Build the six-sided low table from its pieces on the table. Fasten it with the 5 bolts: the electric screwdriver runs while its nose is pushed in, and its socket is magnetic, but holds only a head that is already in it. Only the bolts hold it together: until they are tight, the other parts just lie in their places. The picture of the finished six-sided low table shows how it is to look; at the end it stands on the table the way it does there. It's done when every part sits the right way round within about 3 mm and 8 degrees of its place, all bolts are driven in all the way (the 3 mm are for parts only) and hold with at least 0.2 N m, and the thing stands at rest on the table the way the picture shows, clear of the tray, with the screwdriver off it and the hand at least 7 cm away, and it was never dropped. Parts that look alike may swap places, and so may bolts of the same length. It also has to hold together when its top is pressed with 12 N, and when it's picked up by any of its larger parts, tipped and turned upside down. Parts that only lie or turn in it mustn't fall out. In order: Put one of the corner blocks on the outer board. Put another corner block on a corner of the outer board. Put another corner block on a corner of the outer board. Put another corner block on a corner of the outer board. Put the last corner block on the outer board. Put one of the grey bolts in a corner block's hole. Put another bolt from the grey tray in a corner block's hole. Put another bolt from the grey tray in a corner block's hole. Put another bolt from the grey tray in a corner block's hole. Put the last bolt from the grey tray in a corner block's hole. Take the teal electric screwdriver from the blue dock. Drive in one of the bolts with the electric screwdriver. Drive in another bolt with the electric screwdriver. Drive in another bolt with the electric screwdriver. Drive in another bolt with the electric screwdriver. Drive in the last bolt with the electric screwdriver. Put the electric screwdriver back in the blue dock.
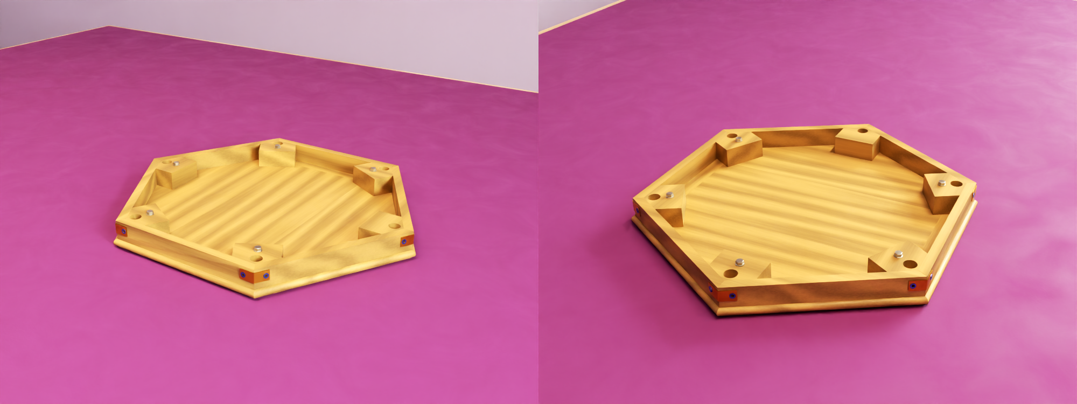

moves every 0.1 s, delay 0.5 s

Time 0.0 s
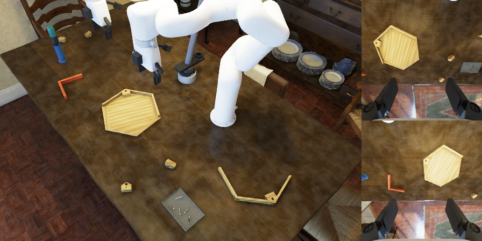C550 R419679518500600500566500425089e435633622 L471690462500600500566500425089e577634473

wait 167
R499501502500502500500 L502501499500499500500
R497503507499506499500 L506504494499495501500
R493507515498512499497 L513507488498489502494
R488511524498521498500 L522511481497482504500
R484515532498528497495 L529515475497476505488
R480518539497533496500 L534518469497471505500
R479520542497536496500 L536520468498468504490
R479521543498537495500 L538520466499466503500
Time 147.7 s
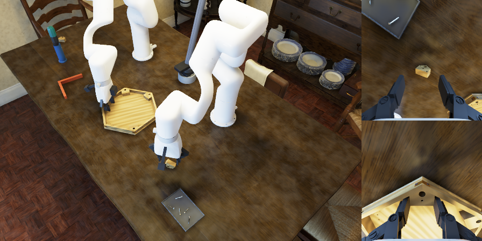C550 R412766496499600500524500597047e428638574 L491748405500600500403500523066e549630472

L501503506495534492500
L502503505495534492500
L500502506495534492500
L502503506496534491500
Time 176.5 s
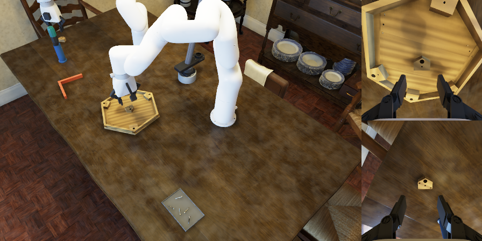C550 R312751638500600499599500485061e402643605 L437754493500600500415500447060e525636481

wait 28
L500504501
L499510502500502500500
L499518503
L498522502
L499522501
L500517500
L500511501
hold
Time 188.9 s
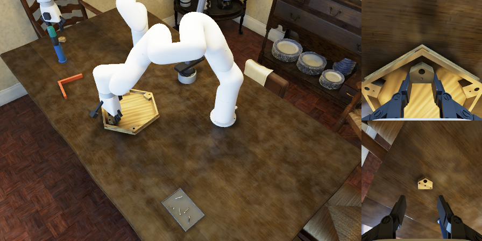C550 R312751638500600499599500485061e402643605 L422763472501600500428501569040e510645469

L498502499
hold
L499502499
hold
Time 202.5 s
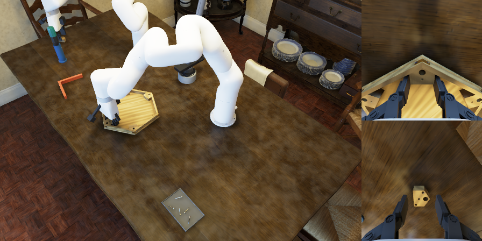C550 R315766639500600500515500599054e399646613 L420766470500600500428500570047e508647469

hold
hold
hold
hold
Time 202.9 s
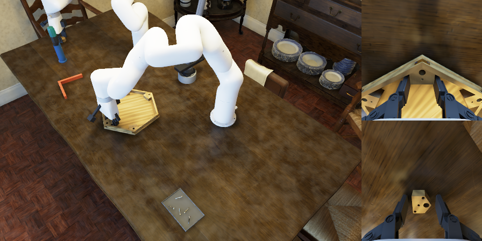C550 R315768639499600500515500599054e398647613 L420766470500600500428500569047e508647469

hold
hold
hold
hold
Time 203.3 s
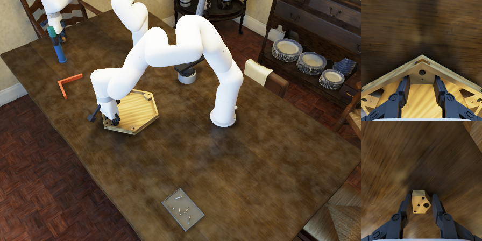C550 R315768640499600500515500599033e398647613 L420766470500600500428500569047e508647469

hold
hold
hold
hold
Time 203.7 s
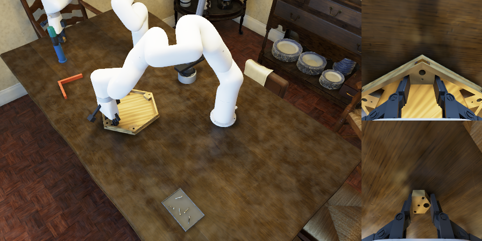C550 R315768640499600500515500599032e398647613 L420766470500600500428500569047e508647469

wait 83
R500496500 L500497500
R500488500 L501489500
R502477499 L502478501
R507466495501502500500 L503465503501500500500
R518464489503504501500 L507457504502499500505
R531471481505506502500 L512452505504496502500
R541481476507507502500 L516452505507495503504
R545484471507508502500 L518450504509494504500
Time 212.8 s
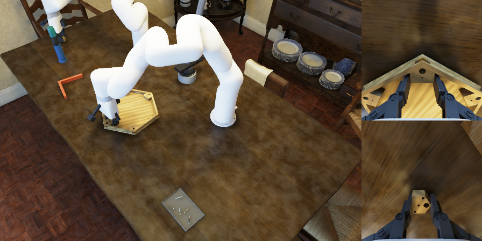C550 R315764639499600500515500599032e401645612 L420763471500600500428500569047e510645470

R543482471506509502500 L518450504509494505500
R544483470504509502500 L519450505510494505500
R543483469502509501500 L520451505511495506504
R541483468501509500500 L520451504511495507500
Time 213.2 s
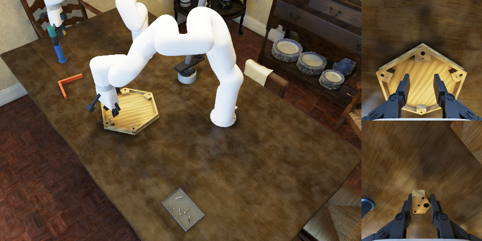C550 R325751634497600505521496598032e417635608 L424745472498600504426495567052e524637473

R540482466499509499500e550501497 L519450503511495507506
R539484465496510498500 L518450503512496508500
R537483463494510497500 L519451504513496508500
R535482460492509496500 L518451505513496509500
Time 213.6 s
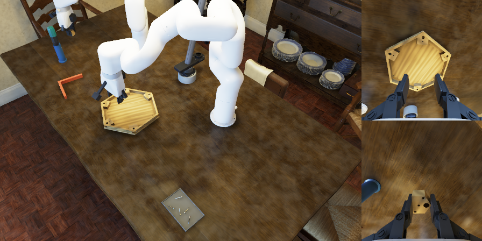C550 R341745623494599513532490594032e435631606 L431726474490598515422483560051e537632478

R534481457489509495500 L518449505514497509500
R533482456487509494500 L518450505514498509500
R532482454484508492500 L517453506514497510504
R530482454483507490500 L511464511512498509500
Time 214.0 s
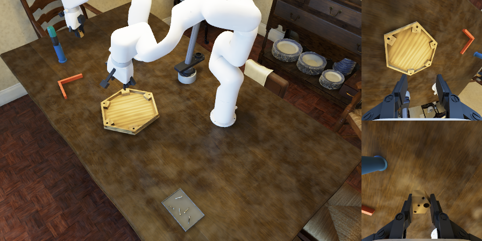C550 R361737607496599511547492588032e461632606 L440703476475592531421462549057e559630487

R530482453481507489500 L505480514510498507500
R529480451479506487500 L498497513506499504500
R528481452478505485500 L494506508502500501497
R527480452477505484500 L496506505
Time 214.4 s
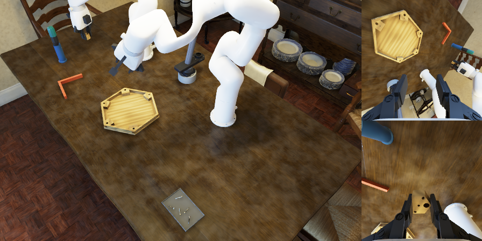C550 R375729590503600496558501581032e475637610 L448682478461580545426444536057e572633492

R526480452477504483500
R526479452476503481500
R526479452476502478500
R525479452476501477500
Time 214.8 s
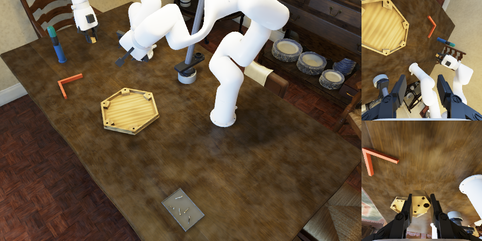C550 R388722570518594470567511574032e478639615 L449676483453571553430434528061e575634493

R526479450476500475500
R525479451476500473500
R526479452477499471500
R527479452477498470500
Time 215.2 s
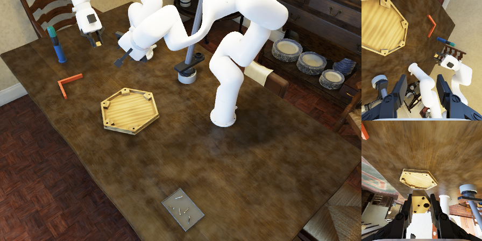C550 R400714551537573442574515565032e473637619 L448676484454571553430434528058e575634493

R527478453478497469500
R526479454479497468500
R524479455480496468500
R525480454480495466500
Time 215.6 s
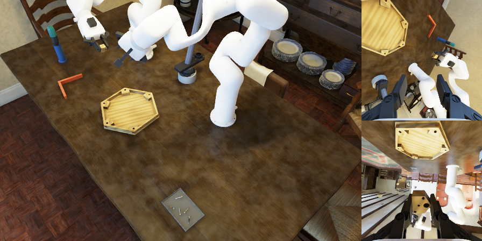C550 R412706530557534425578506563032e457632616 L448676484454571553430434528058e575634493

R524481456481495467500
R522484461484495470500
R519486467486496475500
R513490475490498481500
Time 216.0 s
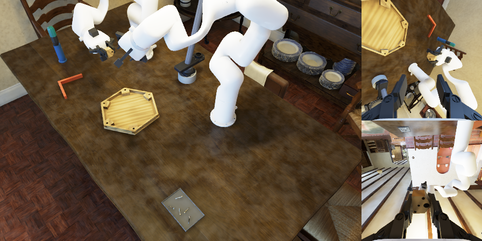C550 R424697512566484426573491567032e437630600 L448676484454571553430434528058e575634493

R507495484494499488500
R502498492497500494500
hold
hold
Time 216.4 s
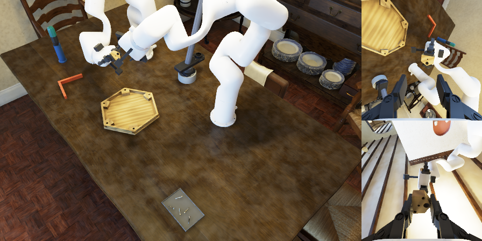C550 R434689495555441441559478577032e423638577 L448676484454571553430434528058e575634493

hold
hold
hold
hold
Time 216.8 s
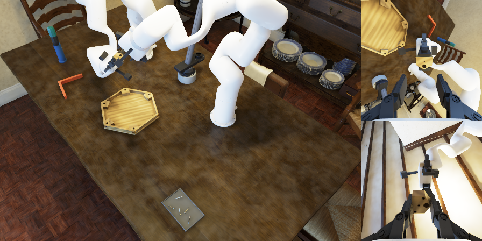C550 R438687490547429447554476580032e421642572 L448676484454571553430434528058e575634493

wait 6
L499501500
L495503498
L490507496
L484511494
L479514494
L480515498
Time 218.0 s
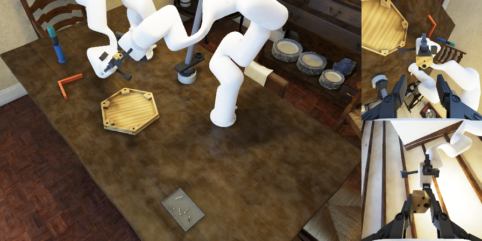C550 R437687489547429447555476580032e421642572 L448676484454571553430434528058e575634493

L485515504500500500500
L490513507
L493511507
L496506504
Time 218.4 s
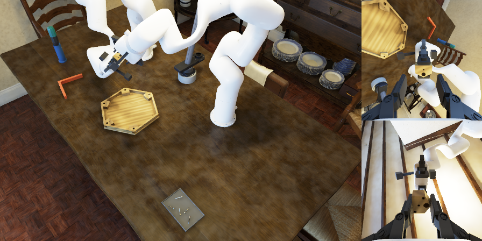C550 R437687489547429447555476580032e421642572 L442681482454571553430434528058e569632490

hold
hold
L500500500500500500470
L500500500
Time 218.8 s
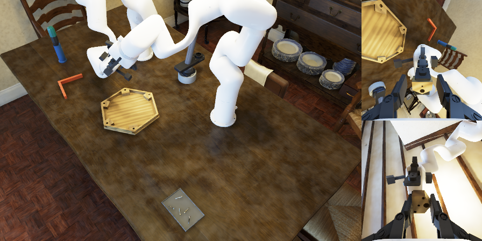C550 R437687489547429447555476580032e421642572 L437686484454571553430434528058e564631488

hold
hold
hold
hold
hold
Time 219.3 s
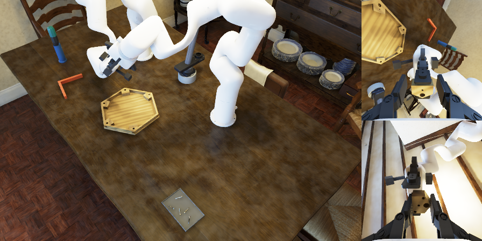C550 R437687489547429447555476580032e421642572 L436687484454571553430434528056e564631488

hold
hold
hold
hold
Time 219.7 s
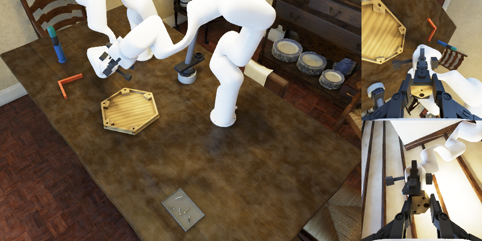C550 R438687489547429447555475580032e421642571 L436687484454571553430434528040e564631488

hold
hold
hold
R499500500500500500518
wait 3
R501500500
hold
L500499500
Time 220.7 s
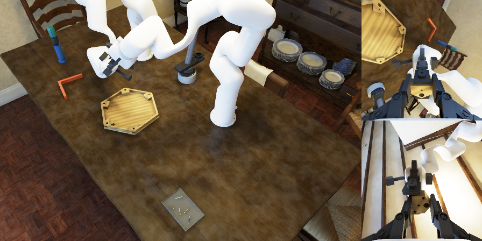C550 R437687489547430447554475580032e421642572 L436687484454571553430434528039e564631488

hold
hold
hold
hold
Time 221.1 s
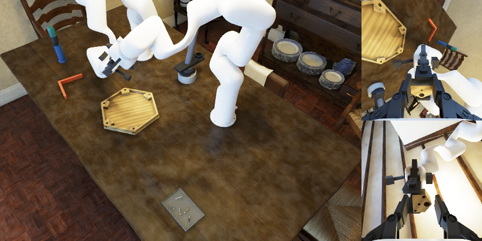C550 R437687489547430447555476580050e421642572 L436687484454571553430434528039e564631488

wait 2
R499502501 L501499499
R496506504 L503496497
R492511508 L504493494
R490515511 L504492494
R490516512 L503494496
R492513510 L502497498
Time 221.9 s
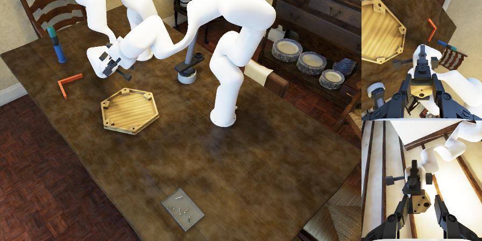C550 R437688489547430447554475580050e421642571 L437687484454571553430434528039e564631488

R495508506
hold
hold
hold
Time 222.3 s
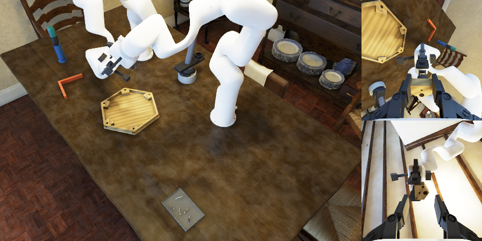C550 R434693494547430446555475580050e417645569 L438684482454571553430434528039e565631488

hold
hold
hold
hold
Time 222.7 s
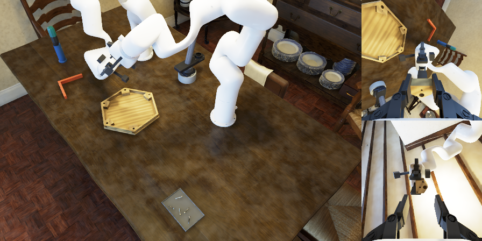C550 R432695495547430447555475580050e415646568 L438684482454571553430434528039e565631488

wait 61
R497500503500499502500 L501503500499502499500
R491500508500498505500 L503510501498505498500
R482500516501497509500 L506520502496510496500
R474501525501495514500 L509530502493515494500
R467500531501493519504 L511538502490520493500
R463500535502492522500 L514545503487524492500
R461500537503493524500 L515550503485526493500
R460502537503493525500 L515550502484526495500
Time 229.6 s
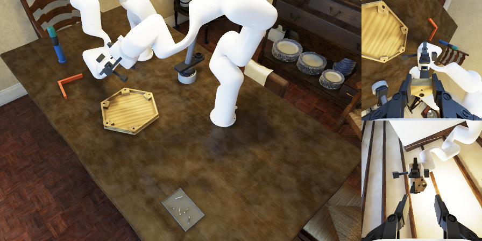C550 R430695497551432447554478581050e415645570 L439687482458573554430436533039e563631487

R458501538503493527500 L515551502483527496500
R459501538504494527500 L515550503483528499500
R458500539505495528500 L515551502483528501500
R460501538505495528500 L515550502483528503500
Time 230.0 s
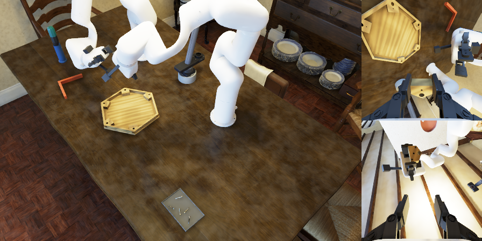C550 R416696511571450451551490585053e413642579 L445704483483585551439450562039e554630483

R458501538505496529500 L515551502483529505500
R458501538506496529500 L514550502484529507500
R458501539507496529500 L512550501486525508500
R458501538508497530500 L508546501490519507500
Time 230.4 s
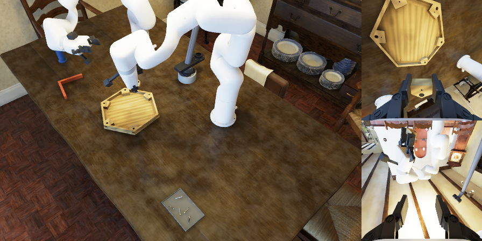C550 R399696526588483455546503589054e413640585 L451725484503595532469470590039e547630482

R458501538508498530504 L505538501494511505500
R456501538509498530500 L502528501
R456501538509498530500 L500517500
R457501537510498530500 L500508499
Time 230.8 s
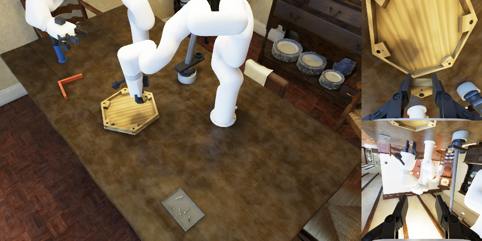C550 R382697542589522460538513592054e414638590 L456746484505600508510492599039e544631482

R456500538511499530500
R457501537512499529500
R456500538512499530500
R455500540513500529503
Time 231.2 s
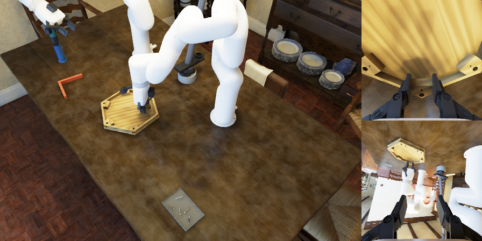C550 R364698558572561467529516594058e418636594 L458760485500600500525500597039e536632480

R457500537514500528500
R463503532513500524500
R471506524510500519495
R484513513506500512500
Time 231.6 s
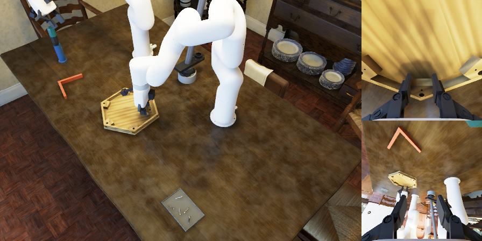C550 R348698572546586477523513596058e423633597 L458762485500600500524500597039e536632480

R494514503
R499509499
R500502499501500501500
hold
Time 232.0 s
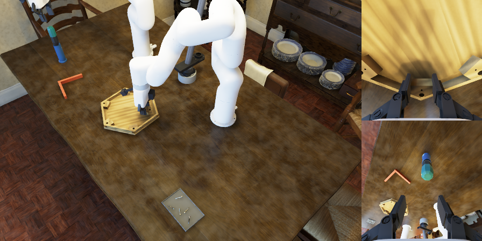C550 R329699589507600496520503598061e431631603 L458762485500600500524500597039e536632480

hold
hold
hold
hold
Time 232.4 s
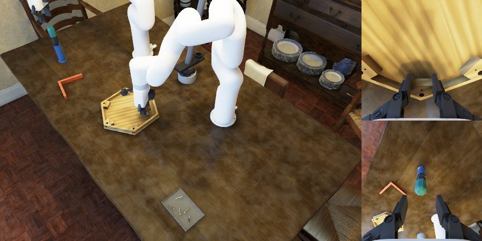C550 R326703591500600499520501598056e432631603 L458762485500600500524500597039e536632480

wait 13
L502501499500501500500
L507504497
L511507496
L511506496
L509504497
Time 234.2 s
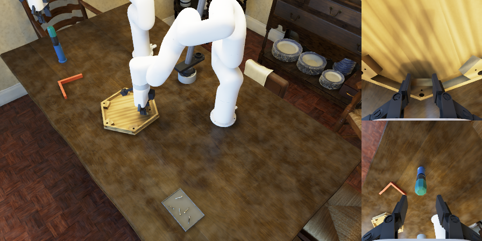C550 R326703591499600500520500598056e432631603 L458762485500600500524500597039e536632480

L506502497
L506502498
L504501499
L503502500
